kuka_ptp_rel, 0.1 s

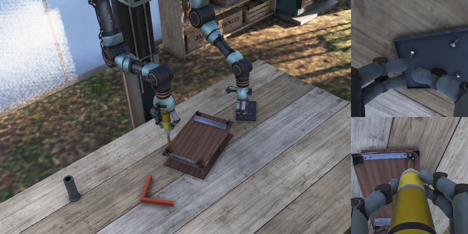R joints 9 3 94 4 -103 159, 463 -256 984, 0 1 -100, -93 -36 0, 24, tips 0 -20 145, 12 20 146, -12 21 147. L joints 9 -3 56 3 -56 -64, 461 190 789, 16 -9 -98, -45 88 -15, 6, tips 0 12 129, 12 -11 131, -12 -11 130. Torso joints 943. Base. Camera 1488 -938 2012, -63 45 -63, 63 77 -8

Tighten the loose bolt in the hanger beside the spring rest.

R: GRIP(8.7)
L: GRIP(6.5)
